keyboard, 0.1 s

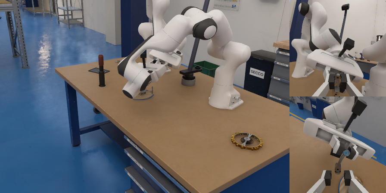R 96 480 1553, -54 43 -72, -84 -25 48, 24. L 70 450 1521, 54 -42 73, 76 -15 -64, 11. Camera 713, 1 40 92, 100 -2 0

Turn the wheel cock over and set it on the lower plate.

R> a2 f1 s1 L> x4
